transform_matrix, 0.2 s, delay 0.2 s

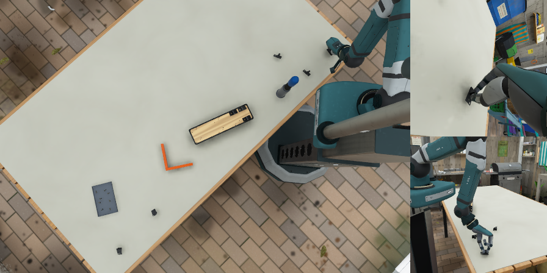R 415 49 25, 20 -30 -93, 83 56 0, 0, tips 15 38 124, 16 57 126, 6 44 66. Base. Camera -237 626 1386, 11 1 -99, 10 -99 1
matrix: -0.527 0.826 0.200 0.415 0.771 0.564 -0.297 0.049 -0.358 -0.002 -0.934 0.025; gripper: 0.000; thumb: 0.015 0.038 0.124; index: 0.016 0.057 0.126; middle: 0.006 0.044 0.066
base: 0.000 0.000 0.000

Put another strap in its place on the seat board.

matrix: -0.641 0.724 0.253 0.412 0.679 0.689 -0.253 0.111 -0.358 0.010 -0.934 0.043; thumb: 0.016 0.044 0.123; index: 0.016 0.052 0.124
